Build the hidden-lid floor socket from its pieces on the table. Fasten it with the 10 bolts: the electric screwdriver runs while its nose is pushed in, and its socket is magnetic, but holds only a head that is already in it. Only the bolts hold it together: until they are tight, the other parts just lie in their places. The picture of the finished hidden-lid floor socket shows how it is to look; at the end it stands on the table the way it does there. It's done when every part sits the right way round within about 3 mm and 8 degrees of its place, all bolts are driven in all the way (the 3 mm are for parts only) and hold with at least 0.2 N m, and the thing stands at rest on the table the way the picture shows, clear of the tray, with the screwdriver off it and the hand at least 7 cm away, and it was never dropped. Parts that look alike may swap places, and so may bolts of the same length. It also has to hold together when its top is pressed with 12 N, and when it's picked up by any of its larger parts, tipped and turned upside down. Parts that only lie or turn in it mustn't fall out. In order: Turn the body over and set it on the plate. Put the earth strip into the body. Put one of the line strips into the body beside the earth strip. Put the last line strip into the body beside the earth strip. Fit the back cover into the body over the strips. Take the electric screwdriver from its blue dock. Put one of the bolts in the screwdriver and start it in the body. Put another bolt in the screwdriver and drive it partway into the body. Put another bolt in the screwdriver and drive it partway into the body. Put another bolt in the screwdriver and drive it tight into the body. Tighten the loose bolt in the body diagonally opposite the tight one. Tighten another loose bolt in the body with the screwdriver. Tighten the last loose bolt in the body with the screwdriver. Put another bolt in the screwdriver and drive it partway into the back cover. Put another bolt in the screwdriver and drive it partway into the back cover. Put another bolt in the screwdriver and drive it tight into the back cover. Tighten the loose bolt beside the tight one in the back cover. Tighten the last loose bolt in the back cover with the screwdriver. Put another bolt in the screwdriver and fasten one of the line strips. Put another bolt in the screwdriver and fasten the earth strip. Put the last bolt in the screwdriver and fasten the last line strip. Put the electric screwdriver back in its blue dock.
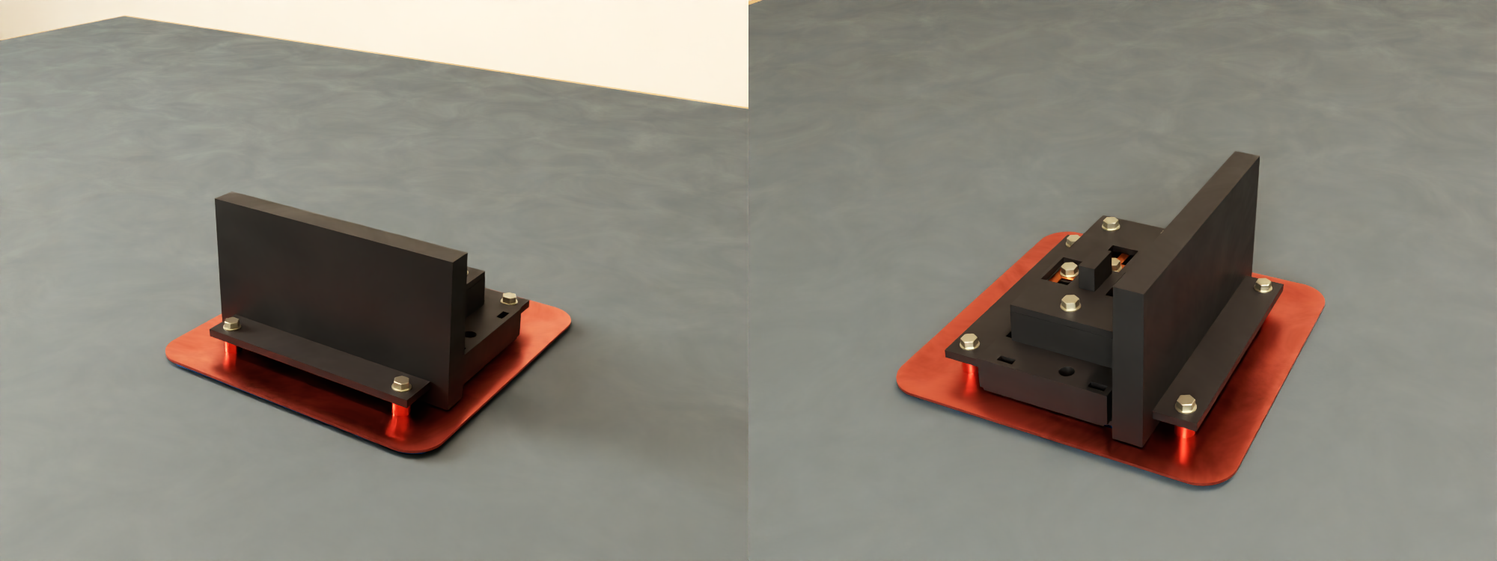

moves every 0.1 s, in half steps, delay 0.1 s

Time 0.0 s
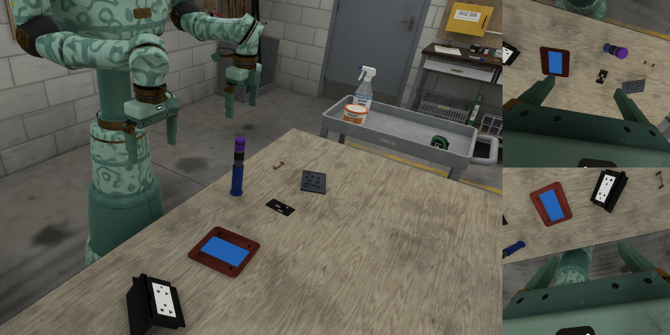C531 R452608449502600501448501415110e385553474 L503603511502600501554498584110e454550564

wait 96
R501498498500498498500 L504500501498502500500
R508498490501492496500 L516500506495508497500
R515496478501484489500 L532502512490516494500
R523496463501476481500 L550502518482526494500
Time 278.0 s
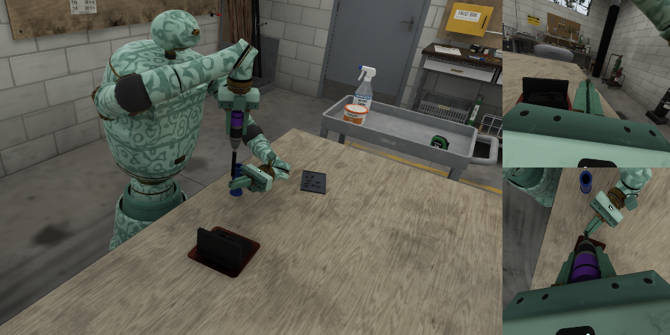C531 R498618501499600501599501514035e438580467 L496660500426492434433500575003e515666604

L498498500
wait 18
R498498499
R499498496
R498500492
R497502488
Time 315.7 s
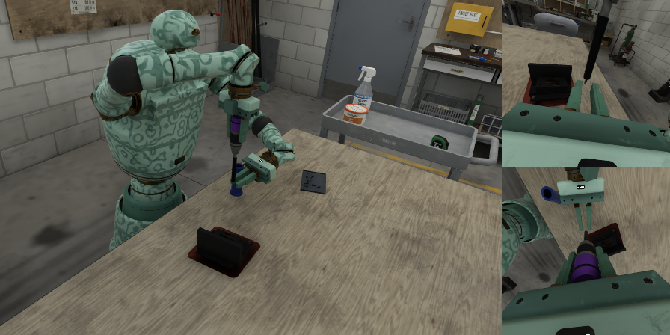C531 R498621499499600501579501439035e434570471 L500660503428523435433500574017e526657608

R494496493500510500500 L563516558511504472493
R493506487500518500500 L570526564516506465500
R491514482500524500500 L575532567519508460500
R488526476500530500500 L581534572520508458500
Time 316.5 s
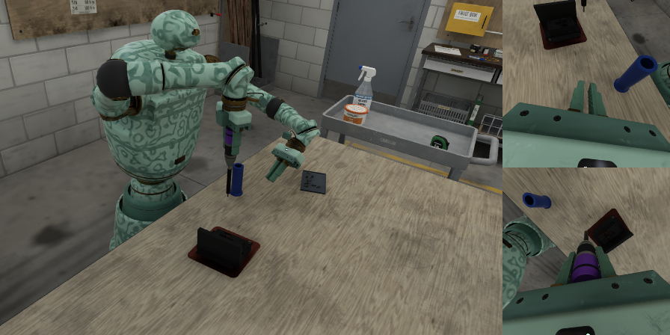C531 R494629492500600501555501416035e428573467 L531672531446569452444514582010e539642625

R486546469500540500500 L584536576524514459500
R487546472500536500500 L584532576525514461500
R488544478500530500500 L584528576525516462500
R489540482500524500500 L586526577527516462500
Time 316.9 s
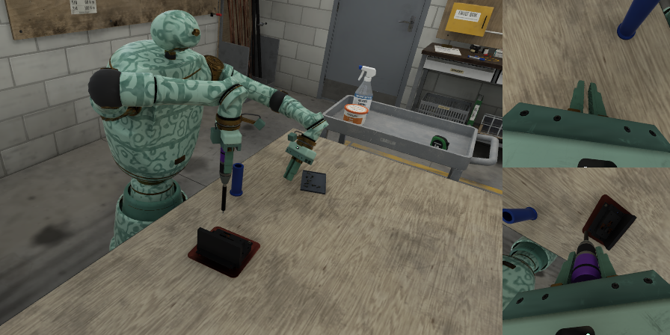C531 R492639485500600502528501404035e425577463 L549679547466589470457514589010e541636630

R490532486500518500500 L586528577527516462500
R493526489500512500500 L578526571526516464500
R497520495500508500500 L568524563525514469500
R500512498 L546516544519510479500
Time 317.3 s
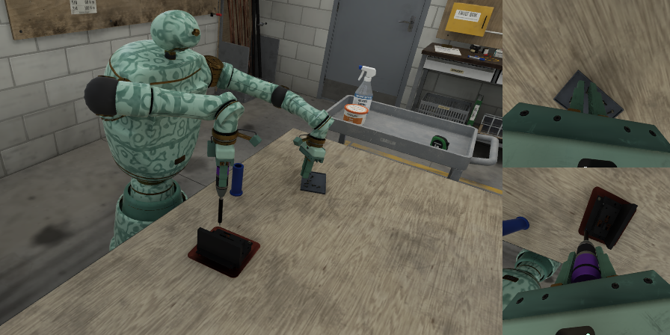C531 R490647482500600502515502401035e423581461 L566685562486598488469507595010e542632632

R500504500 L527508526511506487500
R498500500 L514502513
R499500502 L508500508503500495500
L505500505
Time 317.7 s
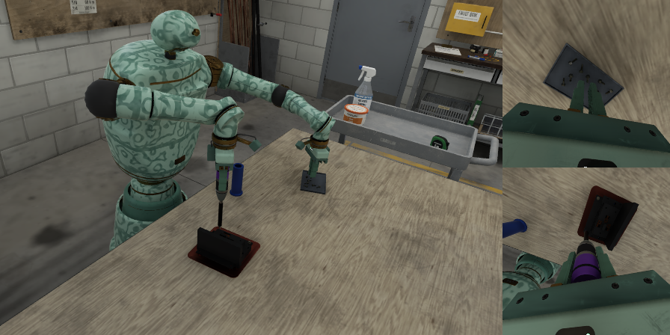C531 R490650482500600502513502401035e424582460 L575687570499600500476499597010e542631633

L503500503
hold
hold
hold
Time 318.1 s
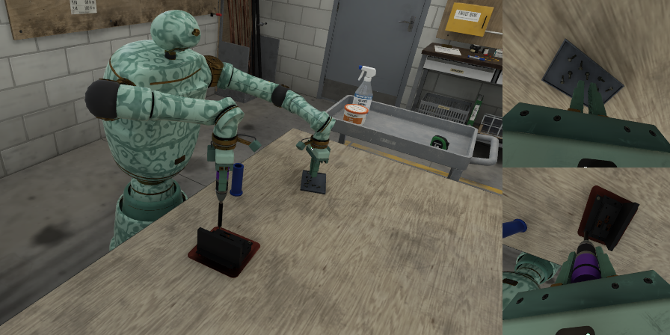C531 R490650482500600502513502401035e424582460 L576688571501600501476499597010e543631633

hold
hold
hold
hold
R498498500
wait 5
R498500500
R500502500
R500504500
R500504500
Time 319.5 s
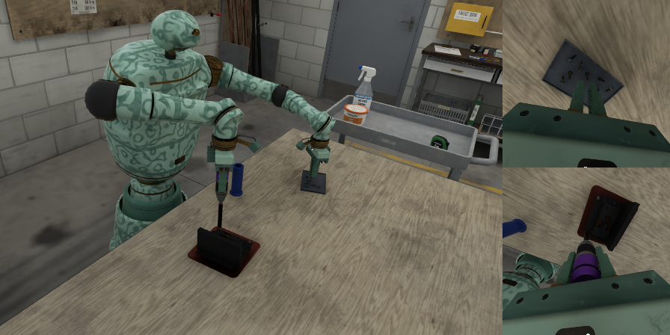C531 R490651482500600502513502401035e424582460 L576688571501600501476499597010e542631633

R498502500
R498500500
hold
hold
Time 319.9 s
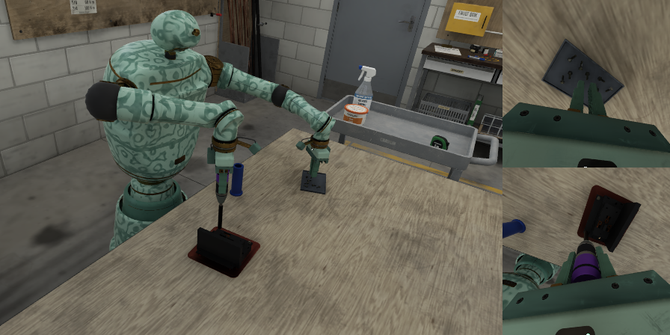C531 R490652482500600502513502401035e424583460 L576688571501600501476499597010e542631633

hold
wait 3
R498500500
R498502500
R498504500
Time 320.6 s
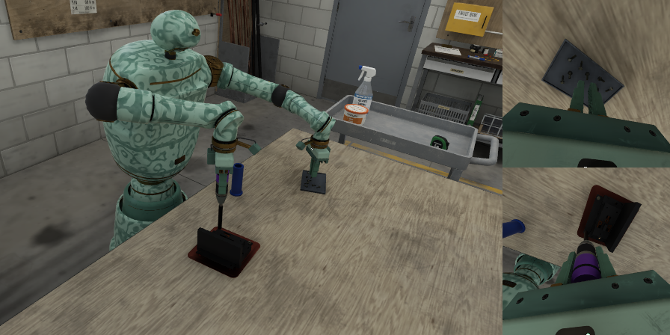C531 R490653482500600502513502401035e424583460 L576688571501600501476499597010e542631633

R499504502
R499504502
R500504502
R500508500
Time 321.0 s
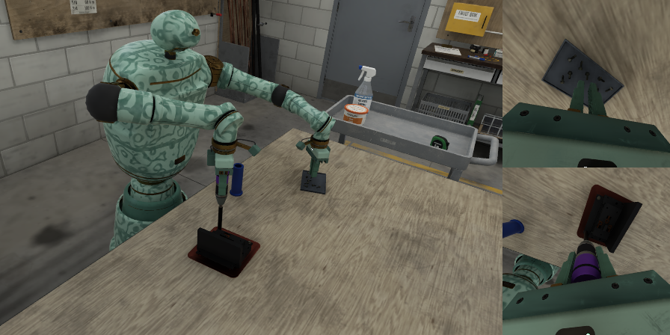C531 R490654482500600501513501401035e424584460 L576688571501600501476499597010e542631633

R498508500500500500500
R498508500 L500498500
hold
R500506500
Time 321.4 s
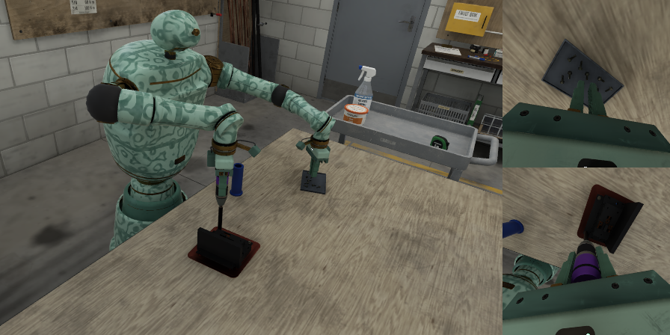C531 R490655482500600502513501401035e424584460 L576688571501600501476499597010e542631633

hold
hold
R498506499
hold
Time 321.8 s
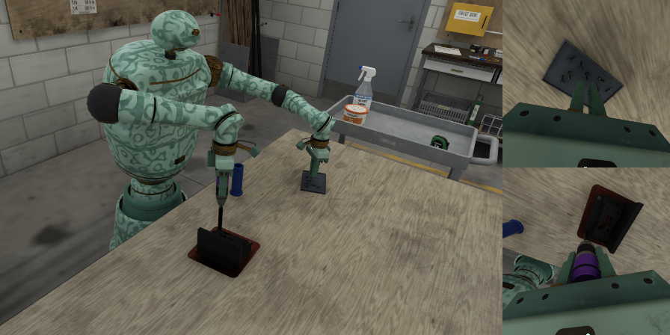C531 R491655482500600501513501401035e425584460 L576688571501600501476499597010e543631633

hold
hold
hold
hold
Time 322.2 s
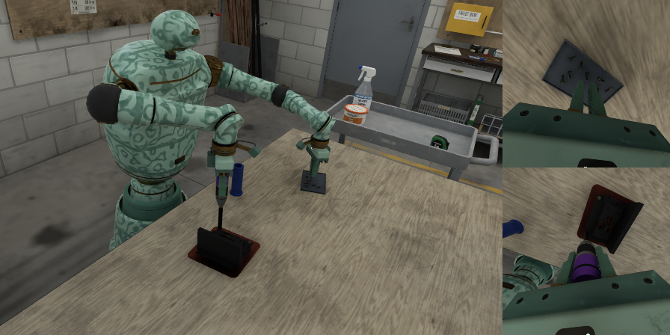C531 R490655482500600502513502401035e424584459 L576688571501600501476499597010e543631633

hold
hold
hold
hold
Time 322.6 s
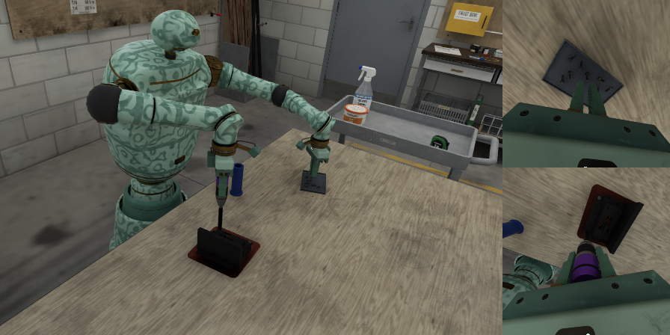C531 R490655482500600502513502401035e424584459 L576687571501600501476499597010e543631633

hold
hold
hold
hold
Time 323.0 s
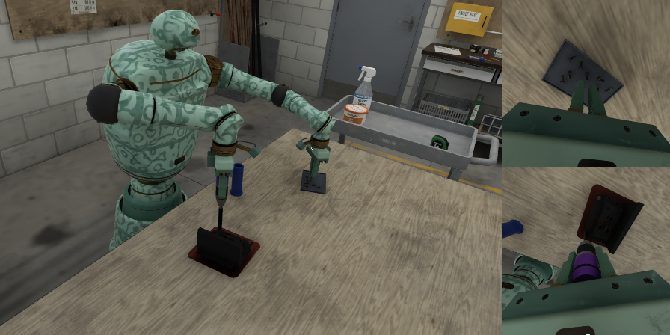C531 R490655482500600502513502401035e424584459 L576687571501600501476499597010e543631633

hold
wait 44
R500500500 L500504500500502500500
R500496500 L498510500
R498488500 L498514500
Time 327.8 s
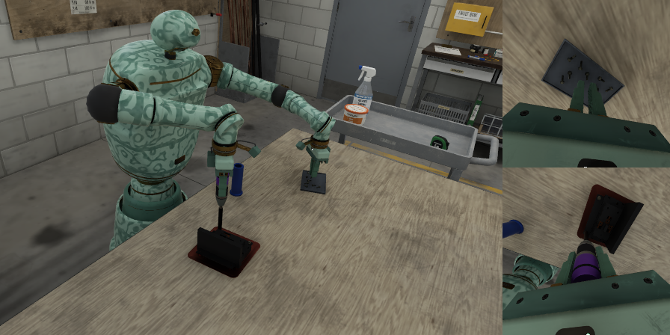C531 R491655482500600502513502401035e425584459 L576688571501600501477499597010e542632633

R499476502 L498518499
R499456502 L498518499
R498442500 L496516501
R498432500 L498512500
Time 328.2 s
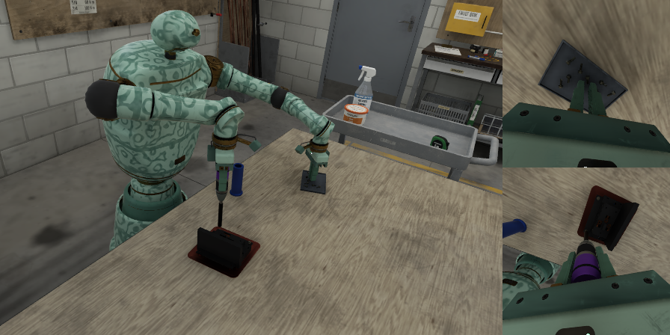C531 R490649482500600501513501401035e424582460 L576692571500600501476499597010e542633633

R499426502e492460517 L500510500
R500434502 L498508500
R500450502
R500472500 L498502500
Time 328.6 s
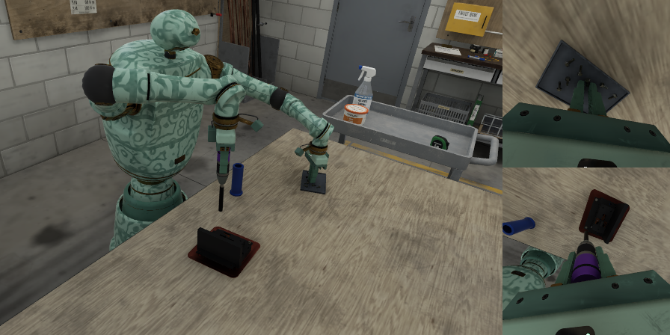C531 R490635482500600501513501401035e422575463 L576694571501600501477499597010e541634632

hold
hold
L498498500500500500490
hold
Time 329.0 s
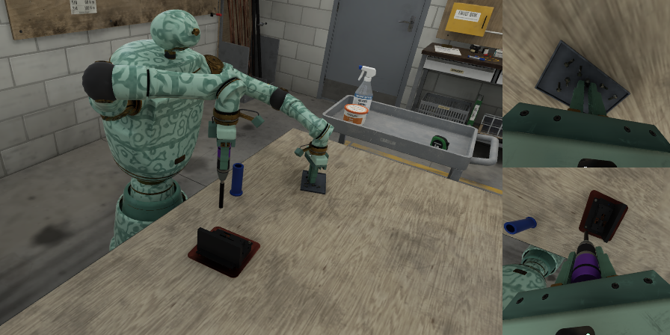C531 R490633482500600501513501401035e422573464 L576694571501600501477499597010e541635632

hold
R498496500
hold
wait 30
R499494504 L500490502
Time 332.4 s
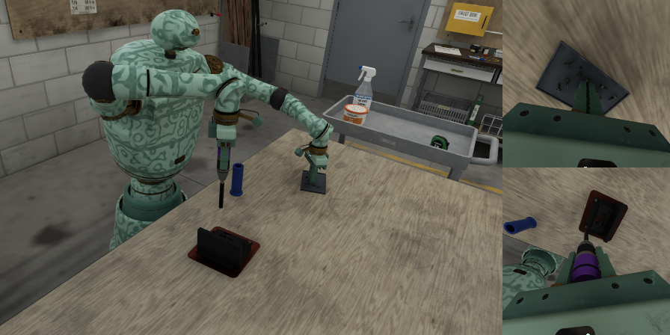C531 R490633482500600501513501401035e422573464 L576694571500600501477499597003e541635632

R502492508 L498482500
R503486512 L487472491495498505500
R505480513 L472468478491496513500
R506474517 L452466459483492521500
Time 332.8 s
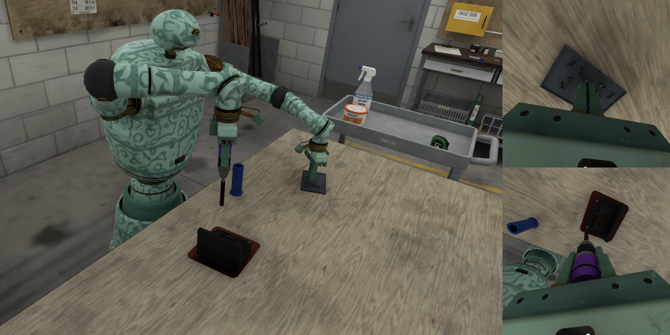C531 R491631483500600501513501401035e423572465 L575691570499600500476500597003e542633633

R507470521 L436468442475488529500
R511466526 L425470433471486539500
R514462529 L417470426468486543500
R514462529 L416468424468486545500e491532490
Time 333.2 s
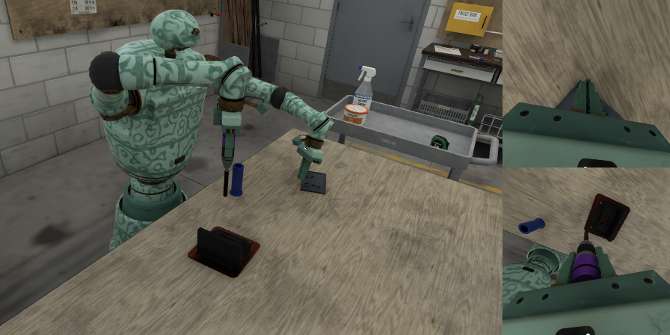C531 R493625488500600501513501401035e425569468 L560684556476595480466511593003e542633632

R514462529 L415468425468484545500
R514462531e519490516 L415468425469486547500
R512462530 L415466427469488549500
R511472526 L417468428471488549500
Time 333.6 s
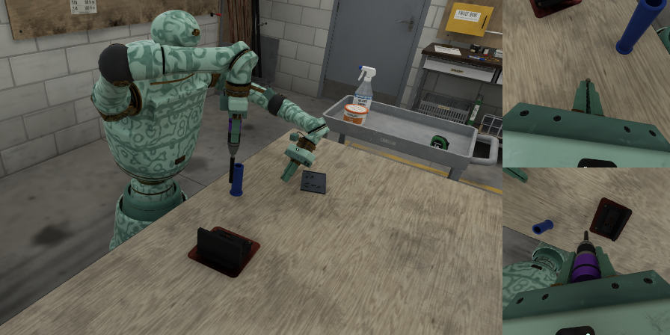C531 R497617495500600501513501401035e429565472 L541677540450575456451518586003e540640629

R510478524e518502508 L417468426471488549500
R507488519 L418464430473490548500
R503496514 L418462430474492550500
R502502508 L418462432474494550500
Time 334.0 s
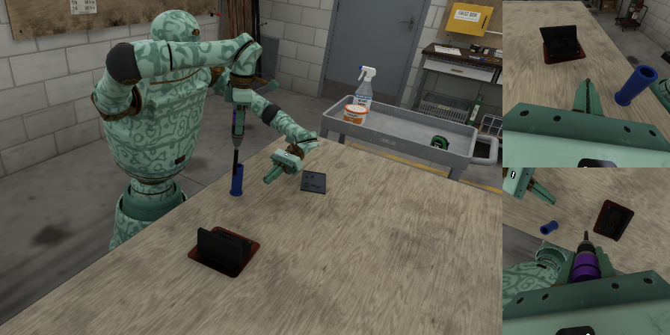C531 R499614499500600501513501401035e432565474 L523670524432543440439514578003e534650624

R501508506 L418466432474496552500
R499512502 L423468435477496547500
R498512500 L426470437481498540500
R498510500 L437476446487498528500
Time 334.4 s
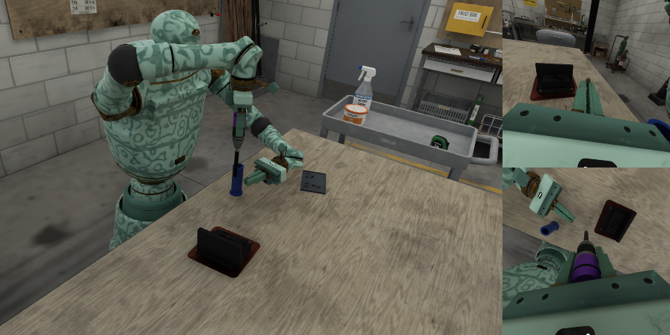C531 R499616500500600501513501401035e433565474 L506663509425505434434504575003e524661614

R499508502 L450486457490498519500e455528460
R499504502 L469494475
L485498489e480510487
R499498502 L493498496500500500500
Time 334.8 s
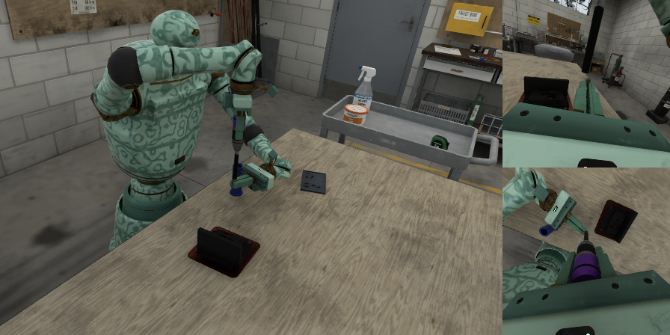C531 R499618500500600501513501401035e434567473 L497660501426493433433501574003e515667605

L493500498
L495498497
hold
L498498499
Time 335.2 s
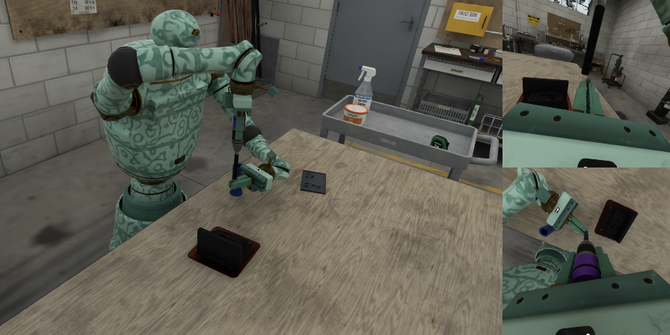C531 R499618500500600501513501401035e434566473 L496660500426492433433500574003e514667604

hold
hold
hold
L499498502
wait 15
R497498503
R493500504
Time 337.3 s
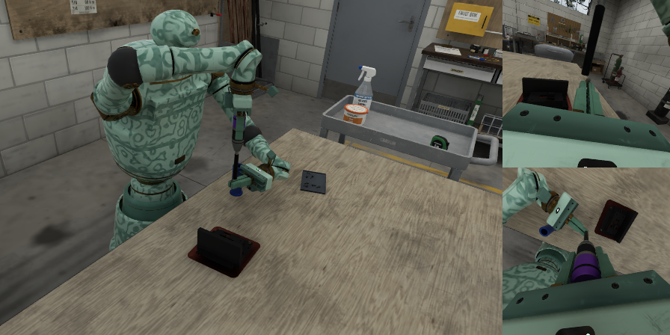C531 R499618500500600501513501401035e434566473 L496660500426493433433500574003e514667604

R491500504
R488500503
R490502502
R495504503
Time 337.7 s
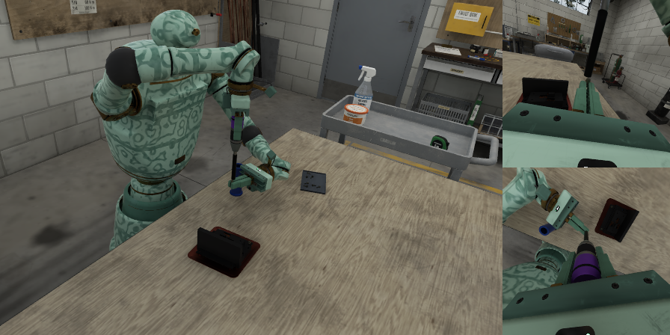C531 R498619501500600501513501401035e432567473 L496660500426493433433500574003e514667604

R499504502
R498502500
R498502500 L498498500501500498500
R499500502 L499498502506500492500
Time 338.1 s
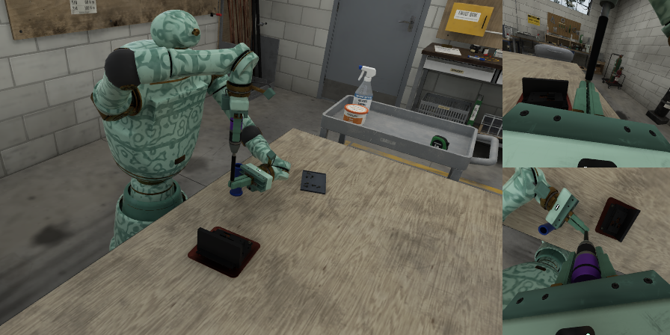C531 R497620501500600501513501401035e432567472 L496660500426493433433500574003e514667604

L500496502511500487500
R500498502 L503496503516500483500
R500498502 L503498503519500479500
L503498503519500479500
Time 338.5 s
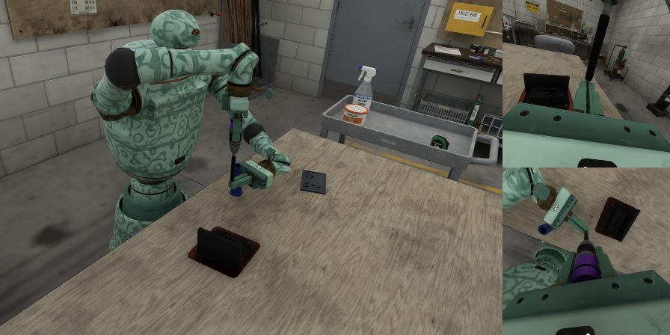C531 R497620501500600501513501401035e432567472 L496660500426505433433500574003e518664605

L503498503516500481500
hold
L500498500
hold
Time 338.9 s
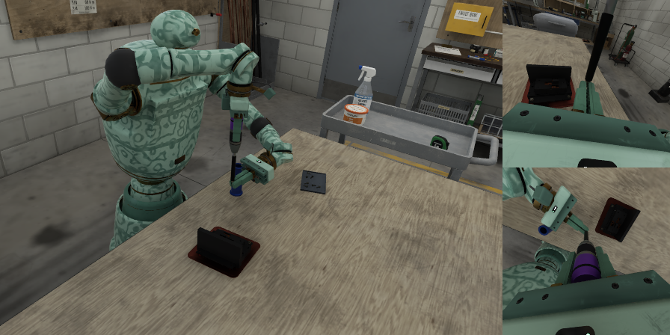C531 R497620501500600501513501401035e432567472 L497660501428522435433500574003e524658606

hold
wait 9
R499500502500498500500
R499498502500486500500
R498498500502470501500
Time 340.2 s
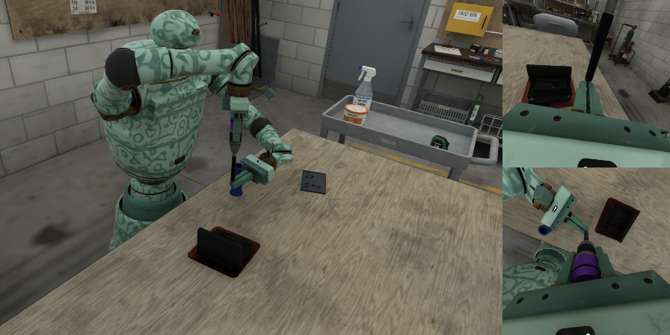C531 R497620501500600501513501401035e432567472 L497660500428522435433500574003e523658606

R498498500502454501500
R498498500500442500500
R499498502500432500500
R499498502500426502500
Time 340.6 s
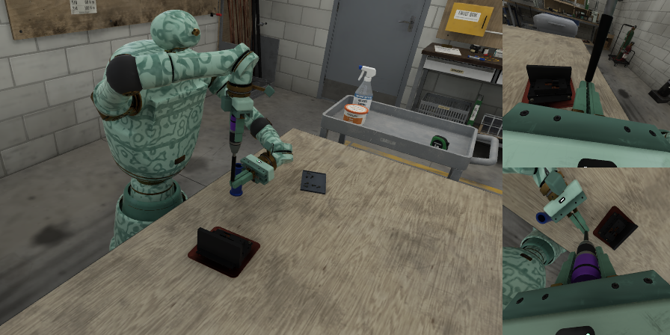C531 R497620500500600501544501410035e433571470 L497660500427522435433500574003e524658606

R500498502502422501500
R498498500502422501500
R498498500502430500500
R497498503500442500500
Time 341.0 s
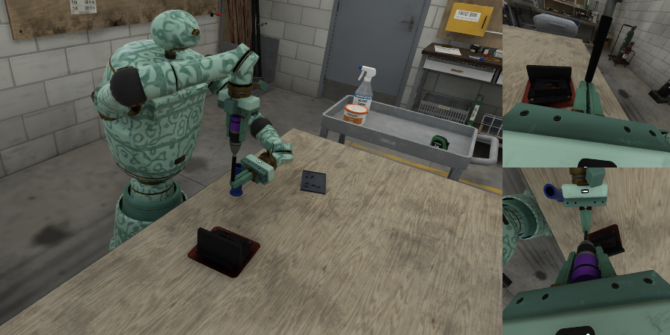C531 R497621499499600501586501449035e436577468 L497660500427521435433500574003e523659606

R499498502500466502500
R499500502
hold
hold
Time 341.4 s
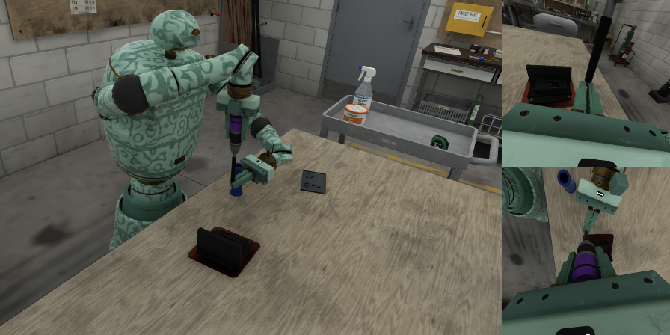C531 R497621499499600500597501475035e437580467 L497660500427522435433500574003e523659606

hold
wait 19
L498498500500500500515
L498498500500500500514
hold
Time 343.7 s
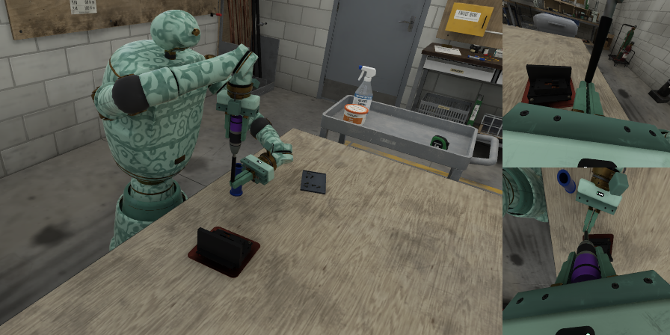C531 R497621499499600501597501474035e437580467 L497660500427522435433500574011e523658606

L500500502
hold
R498492500 L504498507
R498488500 L509496512501500498500
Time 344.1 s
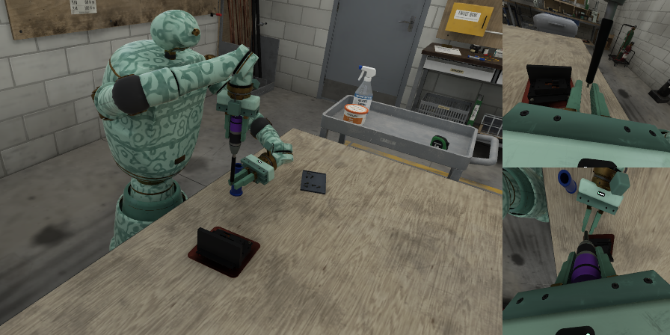C531 R497621499498600501597502474035e437580467 L497660500427522435433500574017e524658606

R497484497500502498500 L521496524501500496500
R493484489500506498500 L534498537502502491500
R487488474500514500500 L548508552503504481500
R480496462500522500500 L557516562505506470493
